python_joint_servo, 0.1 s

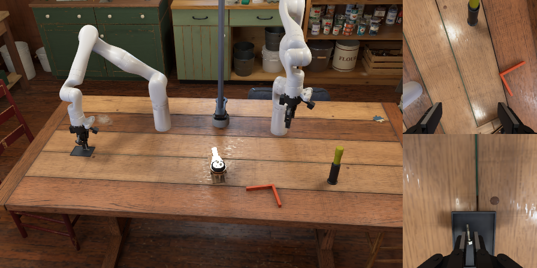R joints -88 51 -51 105 52 50 100, 302 -704 807, 0 0 -100, 100 -3 0, 10. L joints 33 1 36 109 -1 70 -69, 369 341 1051, 0 0 -100, 96 -29 0, 81. Camera 1814 136 2060, -79 -11 -60, -11 99 -4
right.servo_j([-1.543, 0.898, -0.886, 1.827, 0.907, 0.877, 1.746])
right.gripper.move(0.010)
left.servo_j([0.578, 0.018, 0.635, 1.905, -0.011, 1.222, -1.212])
left.gripper.move(0.081)

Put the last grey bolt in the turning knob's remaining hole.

right.servo_j([-1.544, 0.905, -0.891, 1.811, 0.894, 0.900, 1.766])
